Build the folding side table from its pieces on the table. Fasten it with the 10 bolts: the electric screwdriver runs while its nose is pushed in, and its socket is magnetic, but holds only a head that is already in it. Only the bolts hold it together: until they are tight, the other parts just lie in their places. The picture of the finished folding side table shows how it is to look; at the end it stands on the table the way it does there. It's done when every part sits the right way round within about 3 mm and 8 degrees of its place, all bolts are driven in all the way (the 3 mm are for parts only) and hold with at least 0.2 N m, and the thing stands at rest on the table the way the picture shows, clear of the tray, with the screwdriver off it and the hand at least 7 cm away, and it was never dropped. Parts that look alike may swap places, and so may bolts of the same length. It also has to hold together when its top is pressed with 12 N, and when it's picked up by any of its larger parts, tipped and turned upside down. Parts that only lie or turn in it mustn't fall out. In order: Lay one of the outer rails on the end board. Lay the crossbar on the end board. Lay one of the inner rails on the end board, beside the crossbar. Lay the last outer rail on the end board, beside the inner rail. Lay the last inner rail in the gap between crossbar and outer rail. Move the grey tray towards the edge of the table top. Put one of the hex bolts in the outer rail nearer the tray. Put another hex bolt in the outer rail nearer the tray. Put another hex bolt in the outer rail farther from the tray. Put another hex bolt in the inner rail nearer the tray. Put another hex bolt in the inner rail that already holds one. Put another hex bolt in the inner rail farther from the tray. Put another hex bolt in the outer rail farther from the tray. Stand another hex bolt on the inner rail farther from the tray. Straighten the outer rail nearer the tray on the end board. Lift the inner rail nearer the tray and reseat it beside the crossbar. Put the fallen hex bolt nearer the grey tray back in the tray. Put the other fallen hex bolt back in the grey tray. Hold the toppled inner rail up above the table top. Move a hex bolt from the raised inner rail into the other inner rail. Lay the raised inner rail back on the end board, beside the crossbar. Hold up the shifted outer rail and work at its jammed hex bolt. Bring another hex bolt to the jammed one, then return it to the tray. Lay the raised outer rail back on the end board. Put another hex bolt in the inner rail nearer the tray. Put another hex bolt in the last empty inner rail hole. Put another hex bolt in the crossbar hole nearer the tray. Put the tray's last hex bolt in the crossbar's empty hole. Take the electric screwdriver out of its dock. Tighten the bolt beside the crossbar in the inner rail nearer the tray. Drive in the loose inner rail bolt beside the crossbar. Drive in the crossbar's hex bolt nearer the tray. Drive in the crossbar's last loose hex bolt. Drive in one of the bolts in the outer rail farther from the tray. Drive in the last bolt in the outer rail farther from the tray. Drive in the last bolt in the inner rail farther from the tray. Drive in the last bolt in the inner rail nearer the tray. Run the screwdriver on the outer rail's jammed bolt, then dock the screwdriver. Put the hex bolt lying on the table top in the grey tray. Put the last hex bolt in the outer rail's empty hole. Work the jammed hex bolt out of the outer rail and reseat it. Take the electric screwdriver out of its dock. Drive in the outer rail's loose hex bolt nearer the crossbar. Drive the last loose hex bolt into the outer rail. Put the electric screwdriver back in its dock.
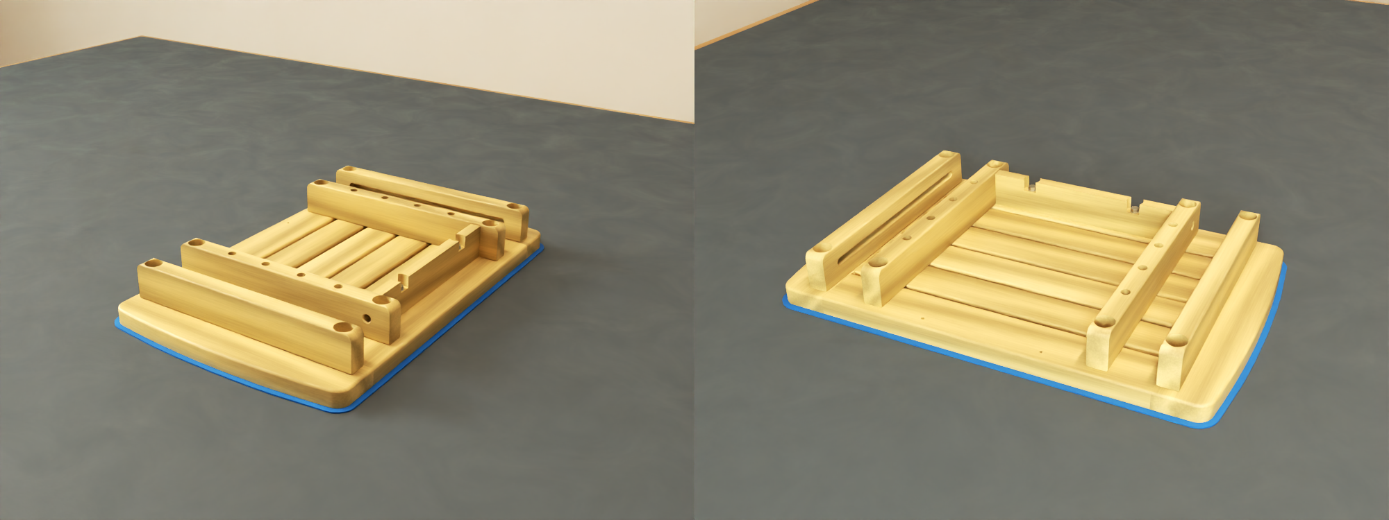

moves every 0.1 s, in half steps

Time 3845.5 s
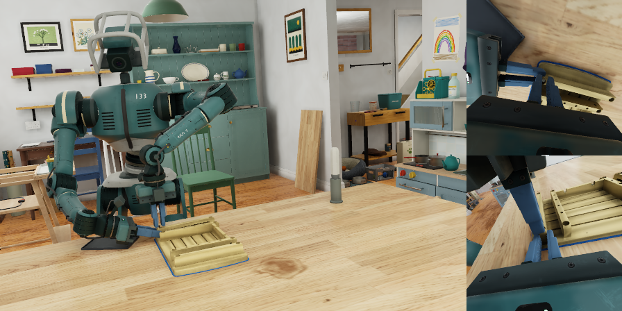C509 R437604555588534532534501406013e348572598 L437598556501600500591500541010e491507593

L500508500
hold
L500506500
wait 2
L500506500502500501489
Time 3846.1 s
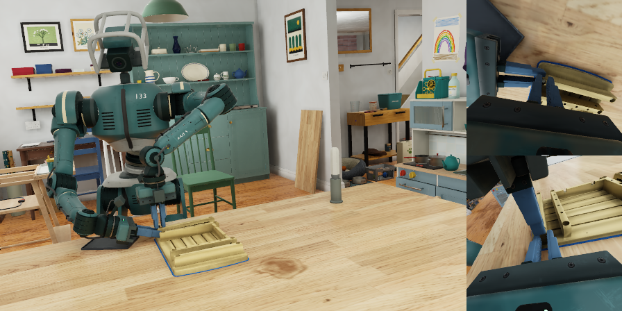C509 R437604555588534532534501406013e348572598 L437599556501600499591499541011e491508593

hold
hold
hold
hold
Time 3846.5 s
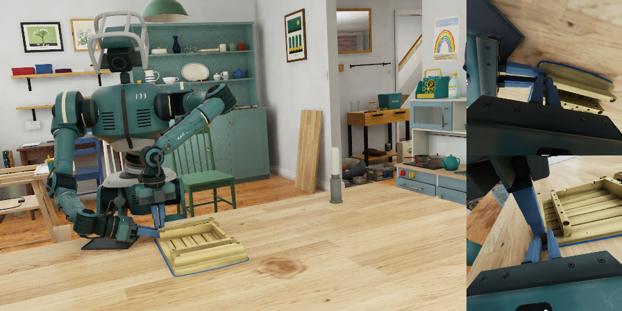C509 R437604555588534532534501406013e348572598 L437599556501600500591500542006e491508593

hold
hold
hold
hold
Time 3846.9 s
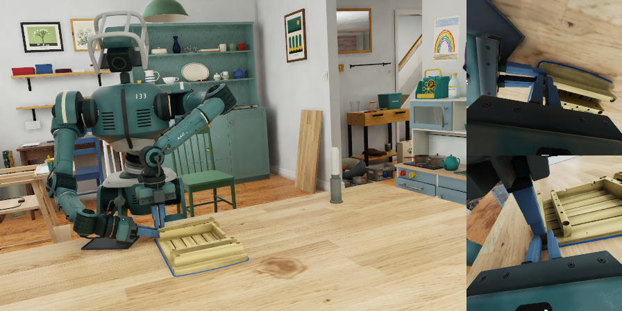C509 R437604555588534532534501406013e348572598 L437599556500600500591500542006e491508593

hold
hold
hold
hold
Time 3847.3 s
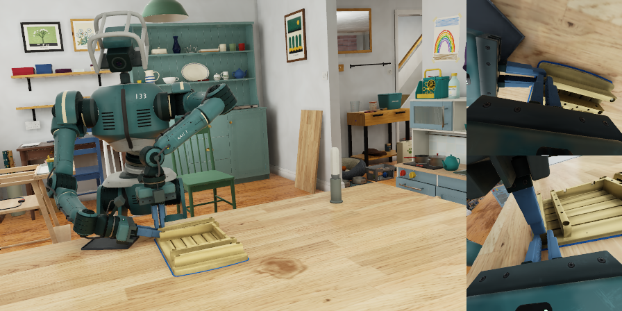C509 R437604555588534532534501406013e348572598 L437599556500600500591500542006e491508593

hold
hold
R497516500 L500504500
L500502500
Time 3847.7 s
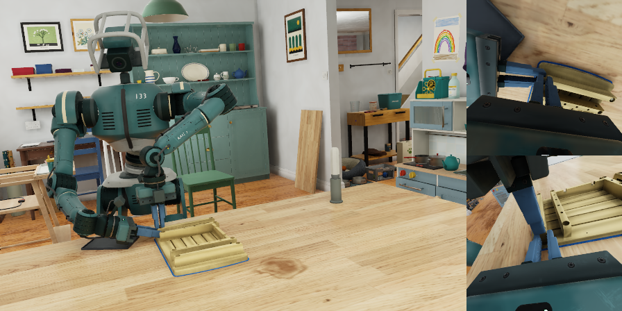C509 R437604555588534532534501406013e348572598 L437599556501600500591500541006e491508593

L500500500
hold
R496516502 L498498499
L498496499
hold
L498494499
L498492499
hold
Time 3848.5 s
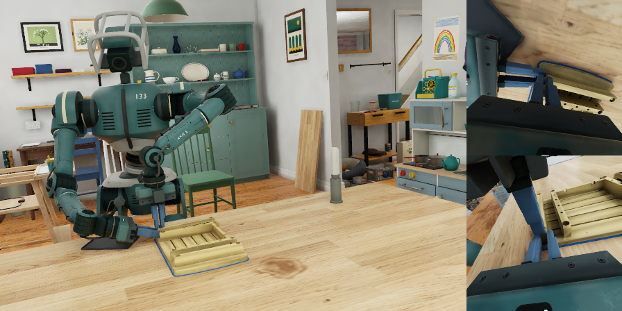C509 R437604555588533533534502406013e348572598 L437599556501600500591499541006e491508593

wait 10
R498516503
L500492497
hold
hold
hold
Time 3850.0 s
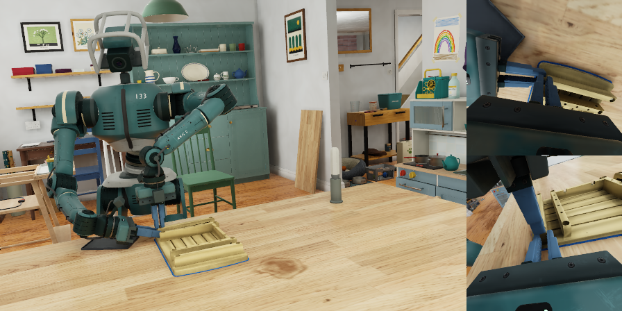C509 R437604555588533533534502406013e348572598 L437599556501600500591499542006e491508593

hold
hold
hold
hold
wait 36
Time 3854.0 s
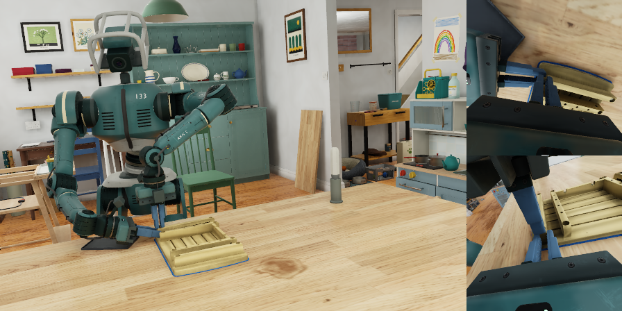C509 R437604555588533533534502406013e348572598 L437599556501600500591499542006e491508593

hold
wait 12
L500494497
R497516500 L500494497497500500500
hold
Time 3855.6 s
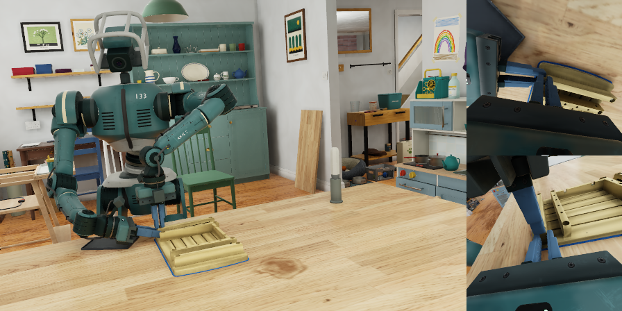C509 R437604555588533533534501406013e348572598 L437599556500600500591500542006e491508593

L501494498
hold
hold
hold
hold
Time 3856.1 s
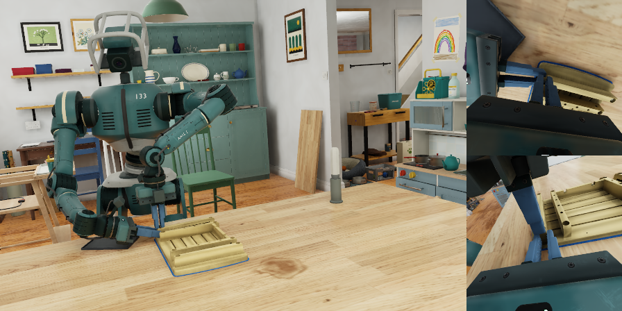C509 R437604555588533533534501406013e348572598 L437599556500600500591500542006e491508593

hold
hold
hold
hold
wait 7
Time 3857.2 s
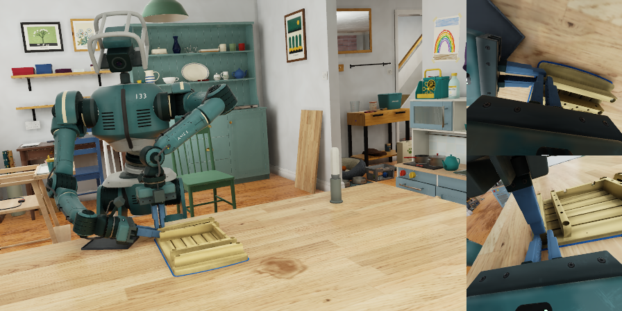C509 R437604555588533533534501406013e348572598 L437599556500600500591500542006e491508593

hold
hold
hold
hold
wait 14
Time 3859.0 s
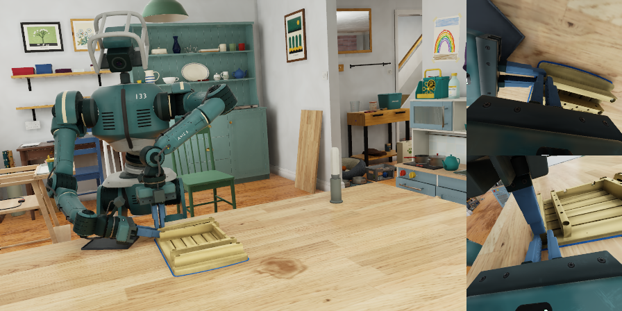C509 R437604555588533533534501406013e348571598 L437599556500600500591500542006e491508593

hold
hold
hold
hold
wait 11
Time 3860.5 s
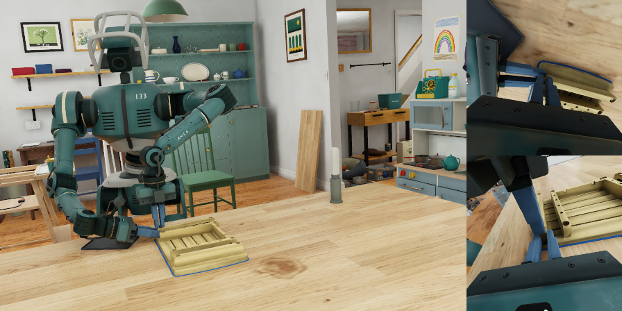C509 R437604555588533533534501406013e348571598 L437599556500600500591500542006e491508593

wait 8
L500494500
R496516502
hold
hold
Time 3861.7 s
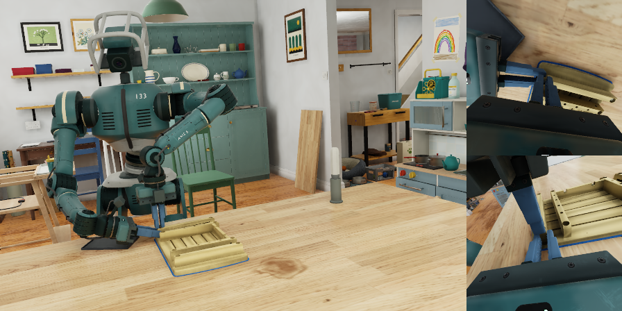C509 R437604555588533533534501406013e348572598 L437599556500600499591500542006e491508593

hold
hold
hold
hold
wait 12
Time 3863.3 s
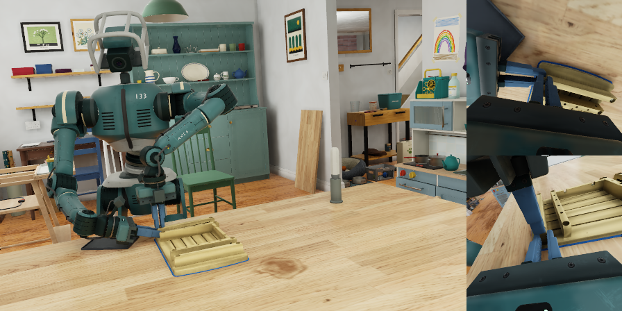C509 R437604555588533533534501406013e348572598 L437599556500600499591500542006e491508593

hold
hold
hold
hold
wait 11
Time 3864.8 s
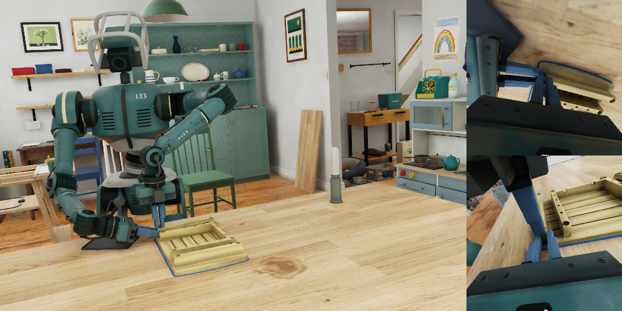C509 R437604555588533533534501406013e348572598 L437599556500600499591500542006e491508593

hold
hold
hold
hold
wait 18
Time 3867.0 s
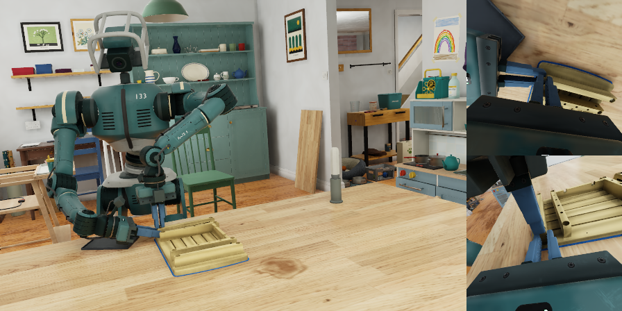C509 R437604555588533533534501406013e348572598 L437599556500600499591500542006e491508593

hold
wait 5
L500494500
hold
hold
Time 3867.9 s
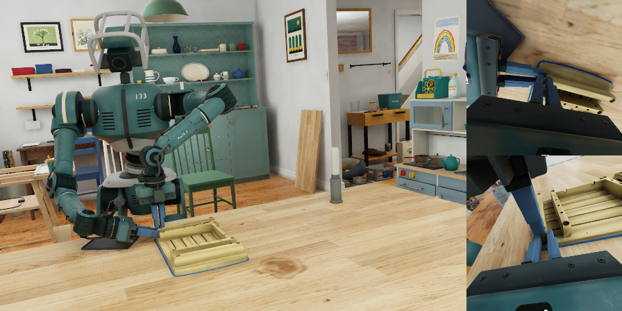C509 R437604555588533533534501406013e348572598 L437599556500600499591500542006e491507593

hold
hold
hold
hold
